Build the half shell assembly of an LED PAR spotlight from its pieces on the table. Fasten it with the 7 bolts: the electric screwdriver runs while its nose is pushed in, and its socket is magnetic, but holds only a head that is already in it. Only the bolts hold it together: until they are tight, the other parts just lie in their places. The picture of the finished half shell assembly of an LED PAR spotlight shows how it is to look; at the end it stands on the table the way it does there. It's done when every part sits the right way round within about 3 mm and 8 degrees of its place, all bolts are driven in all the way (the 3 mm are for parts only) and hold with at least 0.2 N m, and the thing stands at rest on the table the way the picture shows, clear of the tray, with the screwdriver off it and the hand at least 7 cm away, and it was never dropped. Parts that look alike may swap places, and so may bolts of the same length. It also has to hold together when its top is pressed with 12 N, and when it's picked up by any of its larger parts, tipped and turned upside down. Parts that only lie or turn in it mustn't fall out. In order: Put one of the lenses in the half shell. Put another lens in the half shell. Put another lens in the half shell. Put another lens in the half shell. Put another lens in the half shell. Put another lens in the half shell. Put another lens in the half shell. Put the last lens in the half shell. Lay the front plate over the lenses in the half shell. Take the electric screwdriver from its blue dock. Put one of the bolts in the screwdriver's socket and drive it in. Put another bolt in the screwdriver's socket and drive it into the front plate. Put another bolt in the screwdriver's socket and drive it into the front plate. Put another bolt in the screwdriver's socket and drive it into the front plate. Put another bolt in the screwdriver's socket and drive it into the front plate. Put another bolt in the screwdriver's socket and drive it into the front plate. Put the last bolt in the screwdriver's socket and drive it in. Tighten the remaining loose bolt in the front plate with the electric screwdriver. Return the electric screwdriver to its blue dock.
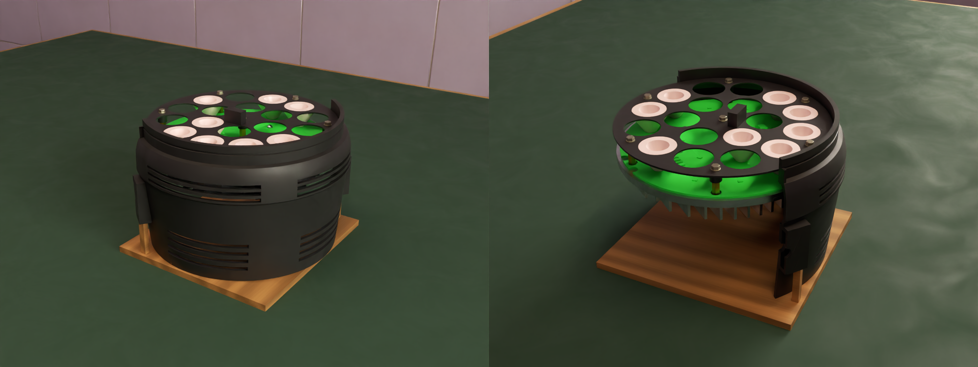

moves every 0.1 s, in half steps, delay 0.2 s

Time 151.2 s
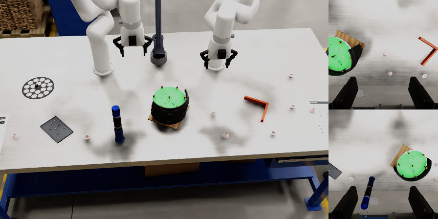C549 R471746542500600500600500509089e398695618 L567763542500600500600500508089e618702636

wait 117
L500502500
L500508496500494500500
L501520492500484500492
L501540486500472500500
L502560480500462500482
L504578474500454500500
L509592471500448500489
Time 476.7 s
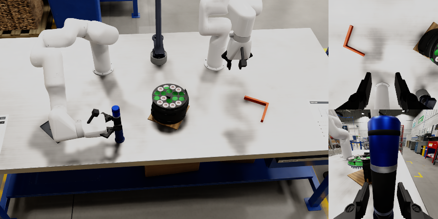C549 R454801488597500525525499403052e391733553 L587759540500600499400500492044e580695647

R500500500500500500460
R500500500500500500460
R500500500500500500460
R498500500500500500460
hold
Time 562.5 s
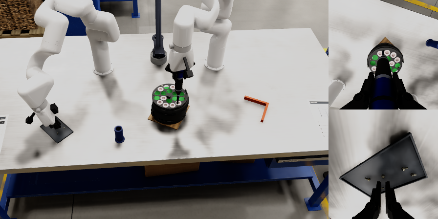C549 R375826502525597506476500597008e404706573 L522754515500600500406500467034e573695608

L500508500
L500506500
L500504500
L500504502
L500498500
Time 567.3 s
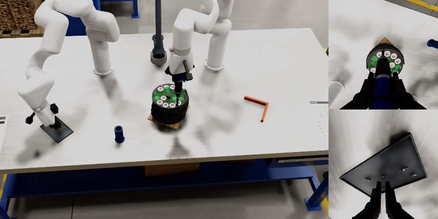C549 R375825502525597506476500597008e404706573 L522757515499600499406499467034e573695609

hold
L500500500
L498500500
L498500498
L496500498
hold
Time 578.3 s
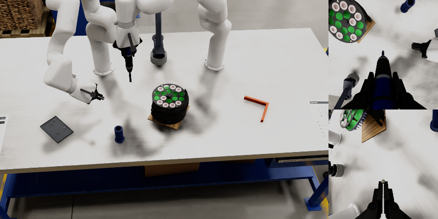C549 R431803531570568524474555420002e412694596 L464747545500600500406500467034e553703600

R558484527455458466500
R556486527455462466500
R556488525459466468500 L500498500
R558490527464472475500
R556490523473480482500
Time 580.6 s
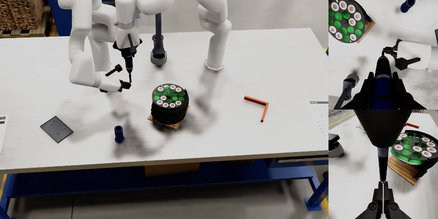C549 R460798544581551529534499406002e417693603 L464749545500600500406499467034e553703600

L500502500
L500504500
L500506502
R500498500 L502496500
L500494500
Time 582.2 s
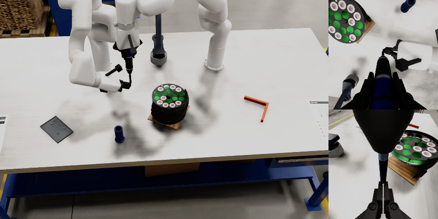C549 R460798544581551529534499406002e417693603 L464749545499600499406499467034e554703600

L502500500500468498500
L500500502500462498500
L500500500500460500500
L502500500500460500500
L502500500500460500500
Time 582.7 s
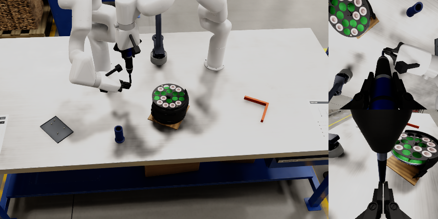C549 R460798544581551529534499406002e417693603 L464750545500600500417500444034e553703601

L500500502500460498500
L500500500500460498500
L500500500500460500500
L502498500500460500500
L500498500500460500500
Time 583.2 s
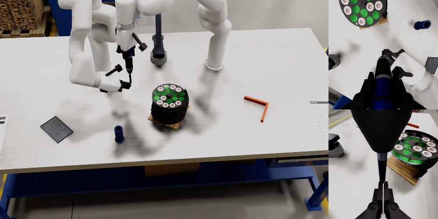C549 R460798544581551529534499406002e417693603 L464750545500600500442500419034e553703601

L500498500500460500500
L500498500500458500500
L500498500500460500500
L500498500500464500500
L500498500500472500500
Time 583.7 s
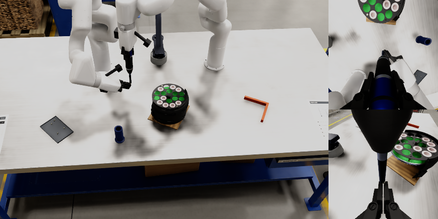C549 R460798544581551529534499406002e417693603 L464750545500600500476500403034e553703602

L500500500500484500500
L500500500500496500500
L500498500500504500500
hold
hold
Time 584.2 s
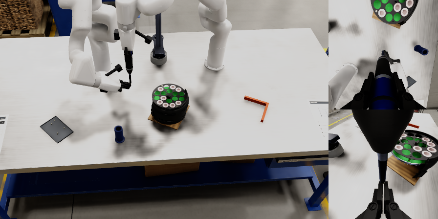C549 R460798544581551529534499406002e417693603 L464750545500600500492500400034e553703602

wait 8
L500496500
hold
hold
L500496500
hold
hold
hold
hold
hold
L500498498
L500498498500506500500
L500500498500514500500
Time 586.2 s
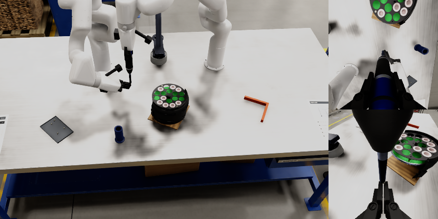C549 R460798544581551529534499406002e417693603 L464749545500600500491500400034e552703602

L500500500500524500500
L500500500500532500500
L500500500500538500500
L500500500500540500500
L500502500500540500500
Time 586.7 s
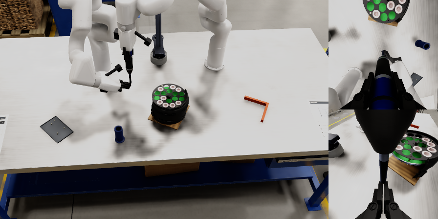C549 R460798544581551529534499406002e417693603 L464750545500600500472500404034e553703602

L500502500500540500500
L500502500500540500500
L500500500500540500500
L500500500500540500500
L500500500500540500500
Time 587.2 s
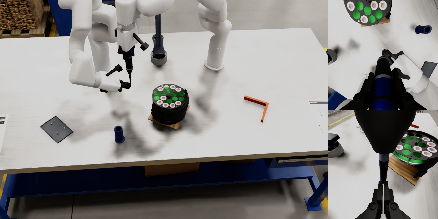C549 R460798544581551529534499406002e417693603 L464750545500600500439500421034e553703601

L498498500500540500500
L498498500500540500500
L500498500500540500500
L500498500500540500500
L500496502500536500500
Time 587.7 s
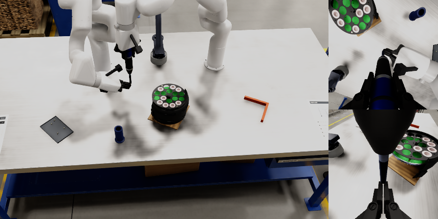C549 R460798544581551529534499406002e417693603 L464750545500600500415500448034e553703600

L500496500500526500500
L500498500500514500500
L500498500500502500500
L500498500500496500500
hold
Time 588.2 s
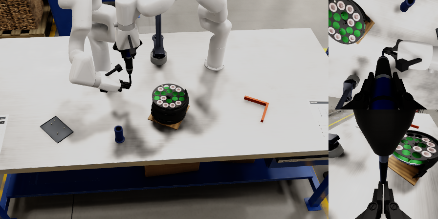C549 R460798544581551529534499406002e417693603 L464750545500600500405499469034e553703600

L500498500500498500500
hold
hold
Le497498508
hold
hold
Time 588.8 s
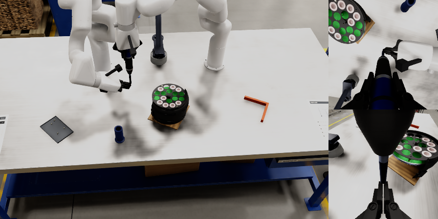C549 R460798544581551529534499406002e417693603 L464750545500600500406499467034e553703601

hold
hold
L500496500
hold
L500494500
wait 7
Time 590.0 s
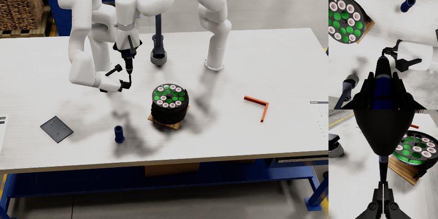C549 R460798544581551529534499406002e417693603 L464750545499600500406499467034e553703601

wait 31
R500502500500500500503
hold
hold
R494500498
R487500493500500502500
R471502488502502504500
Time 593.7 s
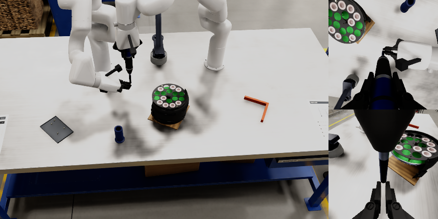C549 R460798544581551529534499406008e417693603 L464749545499600500406499467034e553703601

R457504482505504508500
R438510473512508519500 L502498500
R425514466518512530500 L508496501
R415520461523518540500 L522494502
R411526458526524548500 L538494501
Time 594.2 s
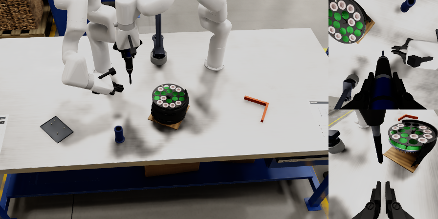C549 R447800538576559529528510405008e414694600 L465750545500600500406500467034e553703601

R410528454526528554500 L560494501
R410528454525532556500 L578496501
R410528454521534558500 L592496502
R406528454519536558500 L600500504
R408528454515538555500 L604498507
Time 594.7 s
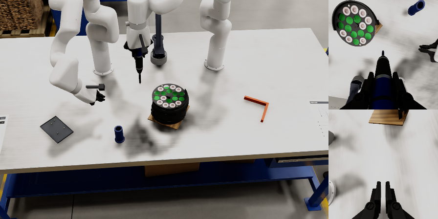C549 R423807527550582528491537408008e412695595 L481749546499600499406499467034e565696611

R408528452511542557500 L606496509
R408528452507542559500 L608494507
R408526454505542557500 L600498506
R407528456501542554500 L590502504
R413528457498540552500 L582506501
